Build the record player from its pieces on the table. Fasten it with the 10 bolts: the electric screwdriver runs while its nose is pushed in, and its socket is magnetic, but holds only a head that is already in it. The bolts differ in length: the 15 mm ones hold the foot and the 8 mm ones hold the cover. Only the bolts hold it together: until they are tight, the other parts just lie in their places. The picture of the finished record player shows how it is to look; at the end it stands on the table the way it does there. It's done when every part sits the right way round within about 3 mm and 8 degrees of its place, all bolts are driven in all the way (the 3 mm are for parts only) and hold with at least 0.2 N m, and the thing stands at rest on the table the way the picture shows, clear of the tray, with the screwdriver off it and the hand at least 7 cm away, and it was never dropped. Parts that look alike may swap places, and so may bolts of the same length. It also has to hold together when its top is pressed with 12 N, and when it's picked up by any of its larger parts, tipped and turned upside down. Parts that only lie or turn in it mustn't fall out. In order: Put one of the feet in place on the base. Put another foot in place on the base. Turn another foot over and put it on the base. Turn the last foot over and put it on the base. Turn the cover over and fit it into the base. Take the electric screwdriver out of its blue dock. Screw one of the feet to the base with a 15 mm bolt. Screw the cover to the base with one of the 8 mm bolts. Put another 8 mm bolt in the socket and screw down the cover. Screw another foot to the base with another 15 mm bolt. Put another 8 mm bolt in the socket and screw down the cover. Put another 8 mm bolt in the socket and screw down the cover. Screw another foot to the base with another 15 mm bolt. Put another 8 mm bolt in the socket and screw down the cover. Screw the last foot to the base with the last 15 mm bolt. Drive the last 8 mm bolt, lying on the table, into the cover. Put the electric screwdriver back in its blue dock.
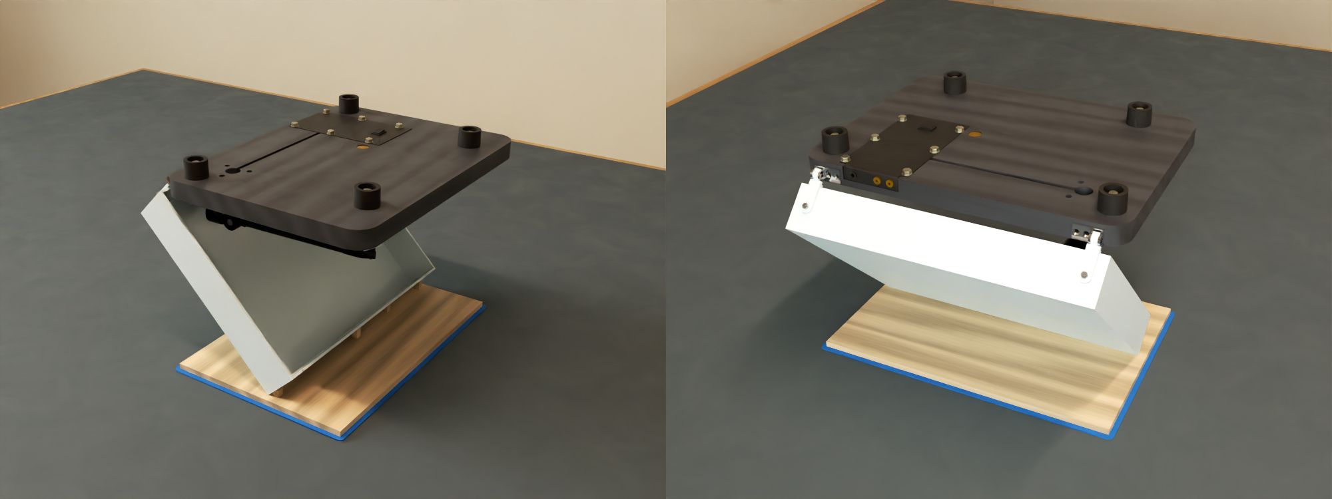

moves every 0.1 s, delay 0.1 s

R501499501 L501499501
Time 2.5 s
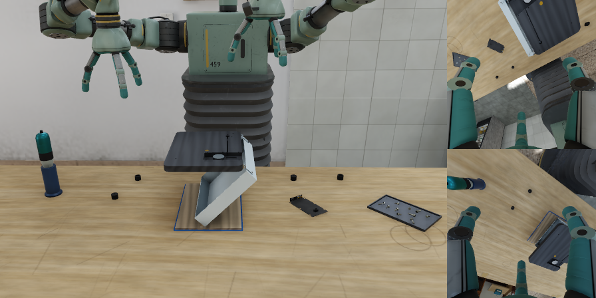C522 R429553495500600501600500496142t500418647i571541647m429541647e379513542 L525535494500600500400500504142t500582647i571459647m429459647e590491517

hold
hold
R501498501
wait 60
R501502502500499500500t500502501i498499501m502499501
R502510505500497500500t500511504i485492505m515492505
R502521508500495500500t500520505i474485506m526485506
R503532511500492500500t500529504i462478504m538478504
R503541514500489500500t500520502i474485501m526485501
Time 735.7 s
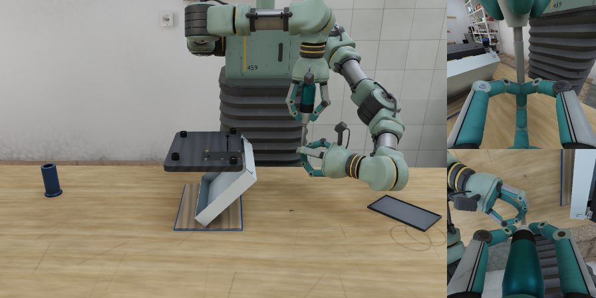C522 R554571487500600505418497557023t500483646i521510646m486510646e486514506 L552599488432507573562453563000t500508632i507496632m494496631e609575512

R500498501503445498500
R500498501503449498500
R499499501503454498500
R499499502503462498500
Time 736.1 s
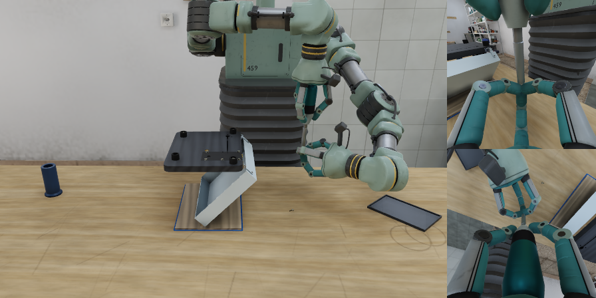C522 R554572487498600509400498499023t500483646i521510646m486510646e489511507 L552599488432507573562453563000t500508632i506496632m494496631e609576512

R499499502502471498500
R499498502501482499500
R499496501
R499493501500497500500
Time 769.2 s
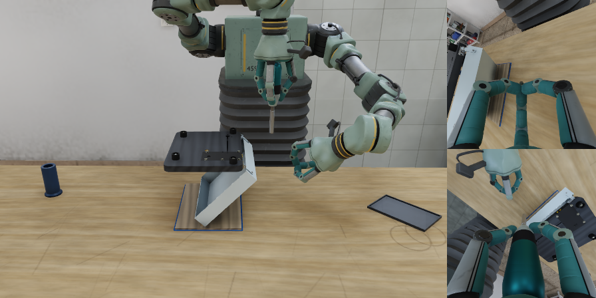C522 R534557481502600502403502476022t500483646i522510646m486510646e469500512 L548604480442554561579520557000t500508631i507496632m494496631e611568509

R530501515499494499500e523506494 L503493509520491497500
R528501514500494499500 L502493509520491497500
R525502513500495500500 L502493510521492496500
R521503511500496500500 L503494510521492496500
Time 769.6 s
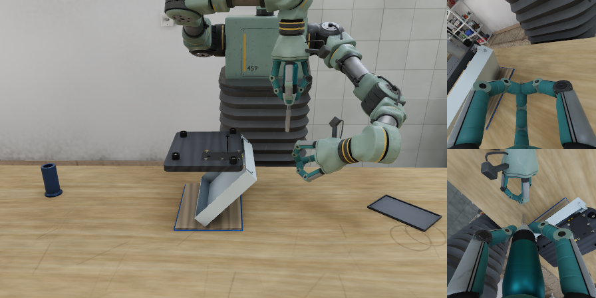C522 R543558485502600502405502470022t500483646i522510646m486510646e476501510 L548602482438542566574504567000t500508631i507496632m494496631e610569509

R518504510500496500500 L503494510521494496500
R515505509500496499500i466482477 L503494510521494496500
R512506508 L502494510522495496500
R509507506500498500500 L502493510522495496500
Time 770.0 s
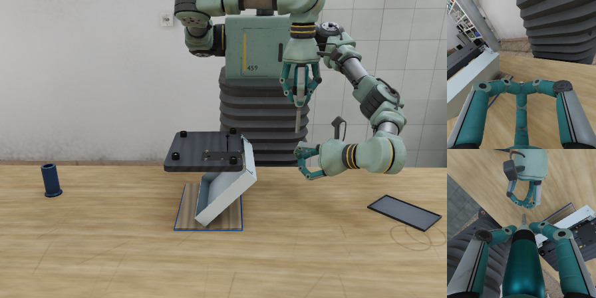C522 R549561488502600502406503466022t500483646i522510646m486510646e481503510 L550601485434527570569483571000t500508631i507496632m494496631e610571510

R508508505 L502493510522496495500
R507508505500499500500 L502493511522497495500
R505509504 L501493510520498495500
R502509503 L501494510518498496500
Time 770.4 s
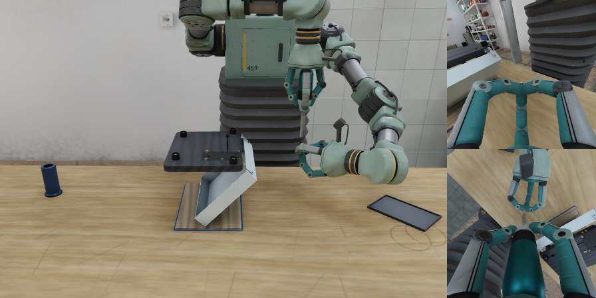C522 R552564489502600502407502464022t500483646i522510646m486510646e484505509 L551598488432512573564461566000t500508631i507496632m494496631e609574511

R500509502 L500495507512499498500
R499508502499499500500
R499505502 L499497504
hold
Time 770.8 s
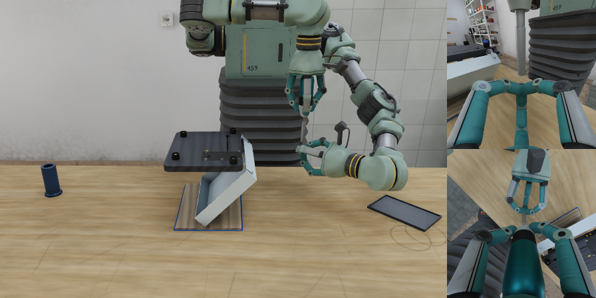C522 R552568489502600502407502464022t500483646i522510646m486510646e484507508 L551598488432506573563453562000t500508631i507496632m494496631e609575512

hold
L499497504
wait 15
Ri467481476
hold
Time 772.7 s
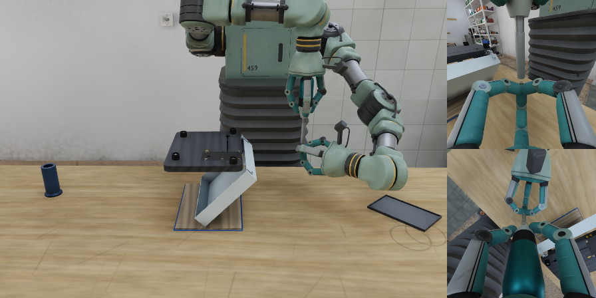C522 R552568490502600502407502464022t500483646i522510646m486510646e484507508 L551597489432506573563453562000t500508631i507496632m494496631e609575512

hold
hold
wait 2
R499498501500505500500
R499499501500511500500
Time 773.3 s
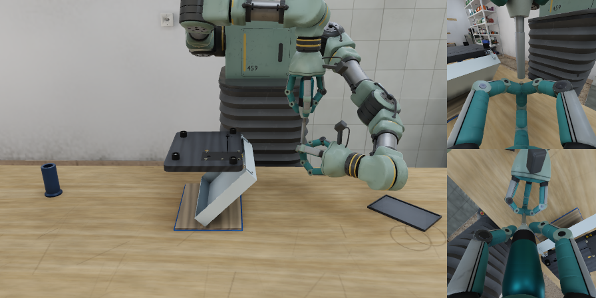C522 R552568489502600502406502465023t500483646i522510646m486510646e484507508 L551597489432506573563453562000t500508631i507496632m494496631e609575512

R499500501500516499500
R499500501500518499500
R499500501500519499500
R499500501500519499500
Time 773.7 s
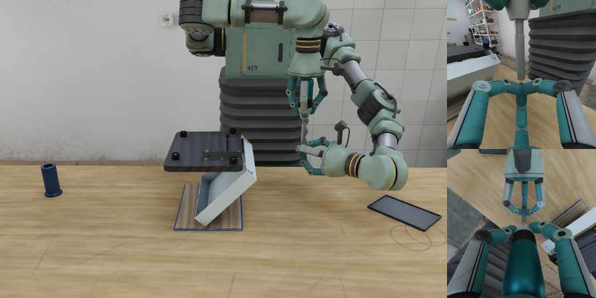C522 R552569489503600501401503484023t500483646i522510646m486510646e483508508 L551597489432506573563453562000t500508631i507496632m494496631e609575512

R499500501500519499500
R499500501500517499500
R499500501500516500500i466482476
R500501501500515500500
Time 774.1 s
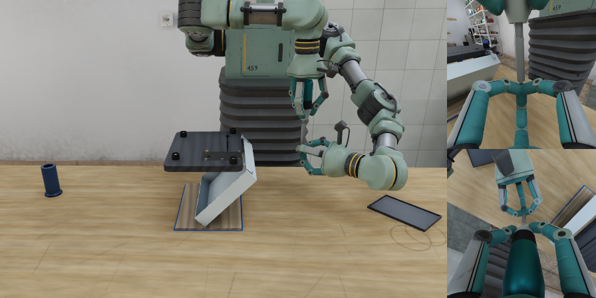C522 R552570489504600501400504506023t500483646i522510646m486510646e482510507 L551597489432506573563453562000t500508631i507496632m494496631e609575512

R500501502500516499500
R499501502500514499500
R498499502500496500500
R498499501500472501500
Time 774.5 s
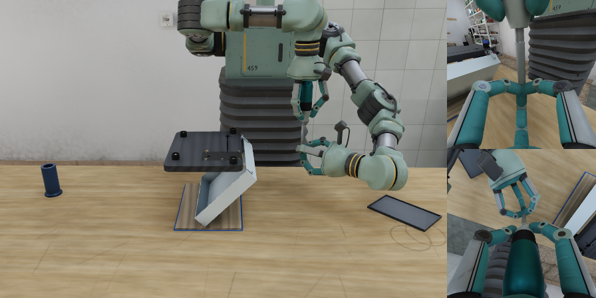C522 R552570489504600501402504519022t500483646i522510646m486510646e482511507 L551597489432506573563453562000t500508631i507496632m494496631e609575512

R499498501501452502500e509497501
R500498502501444502500
R500498502500442502500
R499498502499443501500
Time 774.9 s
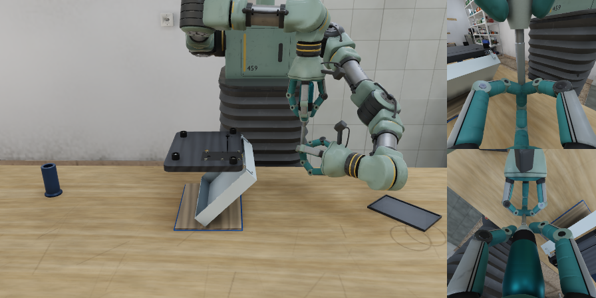C522 R552571489501600503408502460022t500483646i522510646m486510646e485509508 L551597489432506573563453562000t500508631i507496632m494496631e609575512

R498498503499450501500
R497498503498459501500
R497498503498467500500
R497499503498470500500 Lt500498499
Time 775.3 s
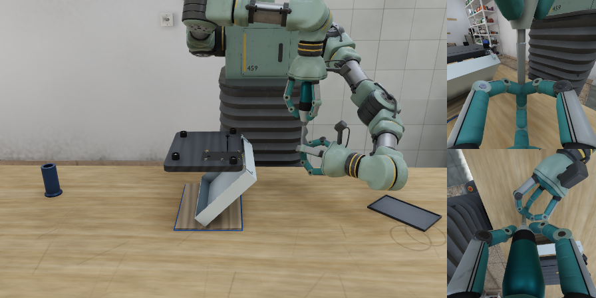C522 R552571490498600501442500419022t500483646i522510646m486509646e485506509 L551597489432506573563453562000t500508631i506496632m494496631e609575512

R497499503498472500500
R497499504498473501500
R497498504498474501500
R497498504497474500500
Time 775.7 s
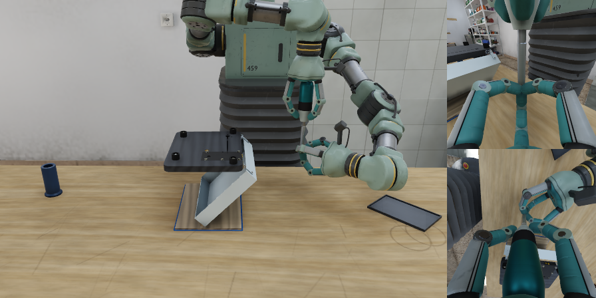C522 R551571490498600498471498404022t500483646i522510646m486510646e485504509 L551597489432506573563453562000t500508632i506496632m493496631e609575512

R497499504497478499500 Li496502498
R496499505496483498500 Lt500497499
R496499504497497497500
R497499504498511496500 Lm503502498
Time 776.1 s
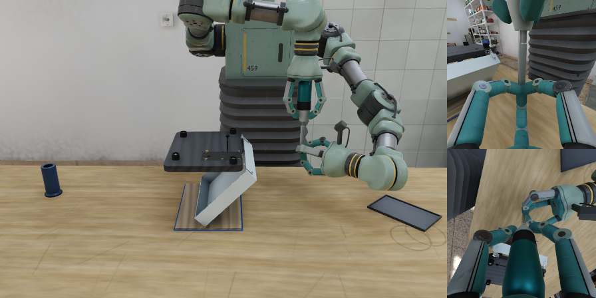C522 R550571491500600494492494401022t500483646i522510646m486509646e482504509 L551597489432506573563453562000t500508632i506496632m493496632e609575512

R497499504499521495500 Li496503497m504502498
R498499503500526495500 Lt500497498
R498499503501533494500e490513496
R499498502502541493500
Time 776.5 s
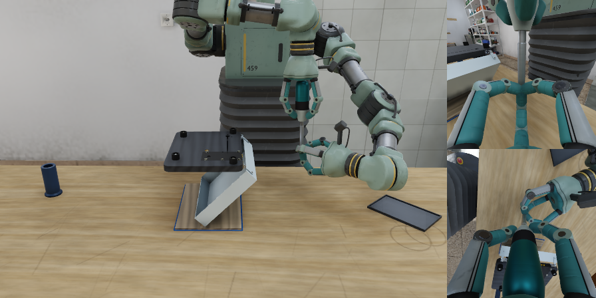C522 R550571492504600493458495409022t500483646i522510646m486509646e479506509 L551597489432506573563453562000t500508632i506496632m494496632e609575512

R498498501503548492500
R498498501504551492500
R498498501504552492500
R498498502504552492500
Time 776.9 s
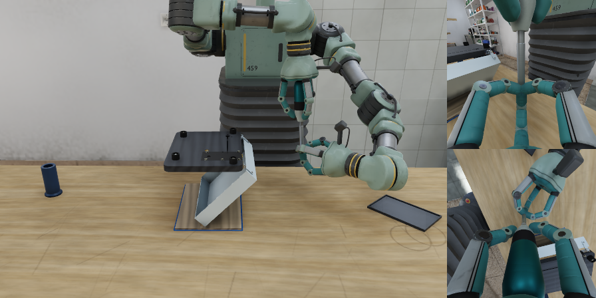C522 R550571492509599493414505449022t500483646i522510646m486509646e476510507 L551597489432506573563453562000t500508632i506496632m494496632e609575512

R498497502503552492500 L499498503
R498497502504551492500e491518497
R499498502504551492500m529484477
R499499502504551492500
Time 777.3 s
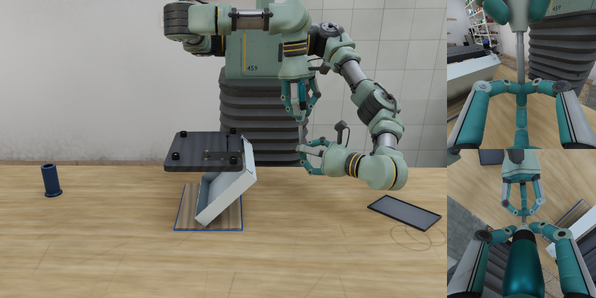C522 R550571492513599491401513501022t500483646i522510646m486510646e472516507 L551597489432506573563453562000t500508632i506496632m494496632e609575512

R500499502503552492500
R500499502503552492500i466481476
R500499502503547493500
R499499501503541493500
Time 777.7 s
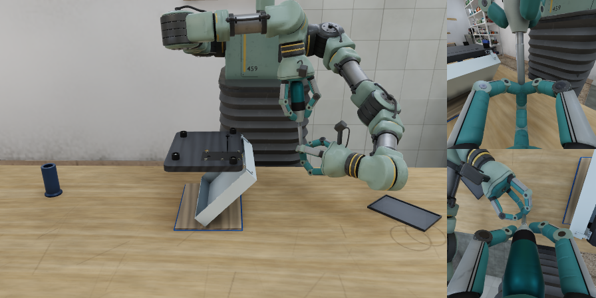C522 R550572492515598486421520558022t500483646i522510646m486510646e471520506 L551597489432506573563453562000t500508632i506496632m494496632e609575512

R499498501502528495500
R499496501
R500492501
R500489502
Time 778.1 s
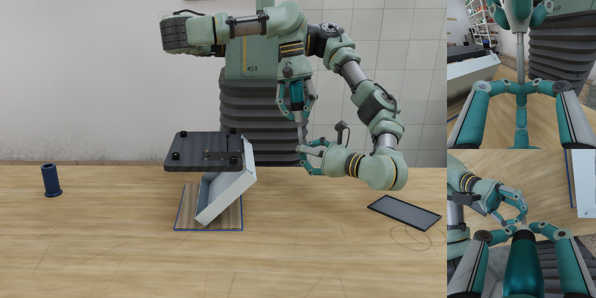C522 R550571492516598484438522576023t500483646i522510646m486510646e471521506 L551597488432506573563453562000t500508632i506496632m494496632e609575512

R500486502
R499485501
R499489501 Lt500496498i495503497m504502497
Li494504496m505503497
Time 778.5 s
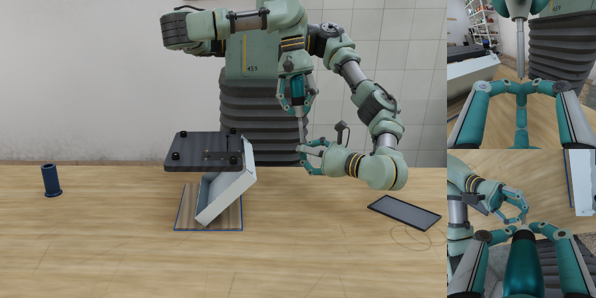C522 R550567492516597484438522575023t500483646i522510646m486510646e471518506 L551597489432506573563453562000t500508632i506496632m494496632e609575512

R499501502 Lt500495497i494504495m506503496
Li493505494m507504495
hold
hold
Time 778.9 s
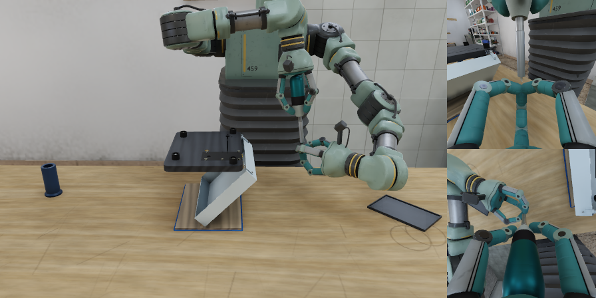C522 R550568492516597484438522575023t500483646i522510646m486510646e471519506 L551597489432506573563453562000t500507632i506497632m494497631e609575512

Ri466482476 Lt500495497i493504495
hold
hold
hold
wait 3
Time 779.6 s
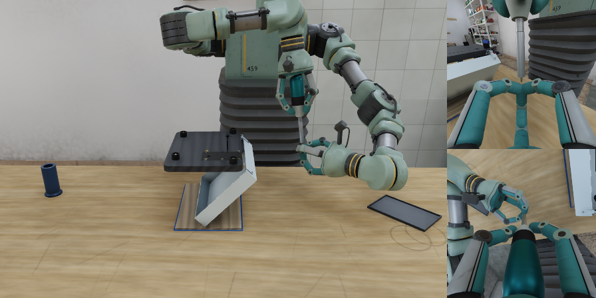C522 R550568492516597484438522575022t500483646i522510646m486510646e471519506 L551597489432506573563453562000t500507632i506497632m494497631e609575512

hold
R497493500500501500500
R494486498500502500500
R485482493501507500500
R474483487503512501500
R464486482504517501500
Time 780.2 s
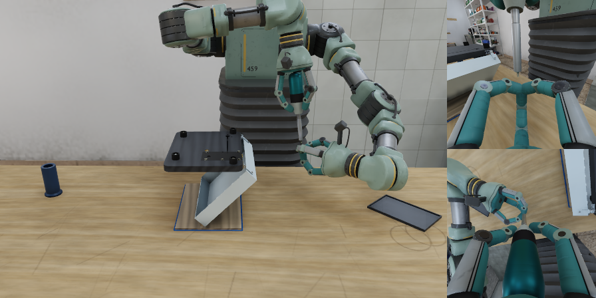C522 R548565491515598484441522578022t500483646i522510646m486510646e468516507 L551597489432506573563453562000t500507632i506497632m494497631e609575512

R458487478505520501500
R456488477505521501500
R456488476505521501500
R456489476505521502500
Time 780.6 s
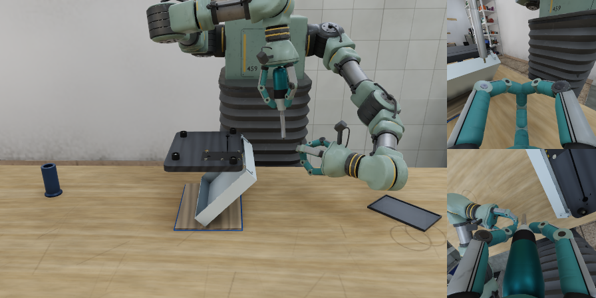C522 R534561483510599487461516591022t500483646i522510646m486510646e459514509 L551597489432506573563453562000t500507632i506497632m494497631e609575512

R456489476504521502500
R457489476504521502500
R457489476504521501500
R459490477505520501500
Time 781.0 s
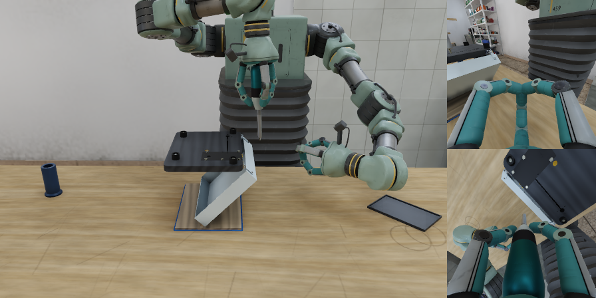C522 R517557473505599491488509599022t500483646i522510646m486510646e453511512 L551597489432506573563453562000t500507632i506497632m494497631e609575512

R462491478505520501500
R468494482504519502500
R473497485503517502500
R479500489502513501500
